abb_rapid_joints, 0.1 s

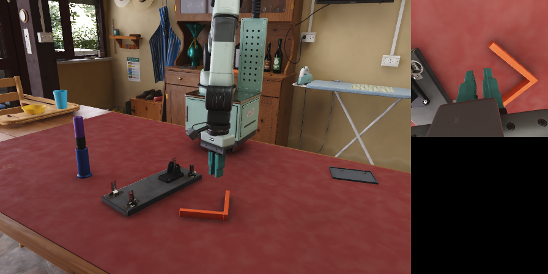R joints -33 48 -4 112 9 18 -142, 392 188 843, 3 1 -100, 28 96 2, 14. Camera 1125 572 1240, -82 -47 -33, -51 86 2
MoveAbsJ [-32.7,47.9,-4.3,112.2,8.7,18.3,-142.1], vmax, fine, tool0;
g_MoveTo 13.9;

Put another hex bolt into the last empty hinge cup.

MoveAbsJ [-37.4,47.1,-2.8,114.3,10.7,18.2,-143.0], vmax, fine, tool0;
